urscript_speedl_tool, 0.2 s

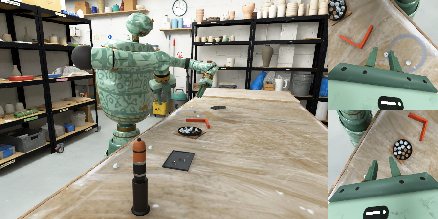R 0 187 991, 6 87 49, 89 -26 36, 32. L 238 236 1429, -42 87 -26, -24 17 96, 32. Base. Camera 385, 0 23 97, 100 0 0

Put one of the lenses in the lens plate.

speedl(in_tool([-0.136, -0.149, 0.068, -0.11, 0.30, 0.51]), a=5) # right
rq_move(181) # right
speedl(in_tool([-0.111, 0.046, 0.154, 0.07, 0.63, -0.72]), a=5) # left
rq_move(181) # left
set_base([0.000, 0.000, 0.00])
